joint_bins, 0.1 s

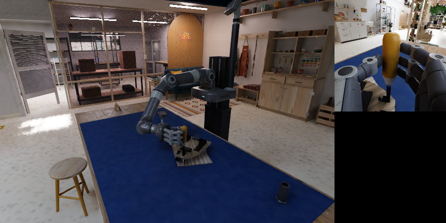R joints -1 85 25 55 16 112 -80, 575 391 203, -53 85 0, 85 53 -1, 28, tips 0 -26 175, 30 26 177, 0 26 177, -30 26 177. Torso joints 830. Base. Camera 1134 1188 690, -47 -82 -33, -86 50 -2

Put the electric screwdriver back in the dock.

129 125 128 132 129 127 128 22 128 128 128 128 128 128 128 128 128 128 128 128 128 128 128 128
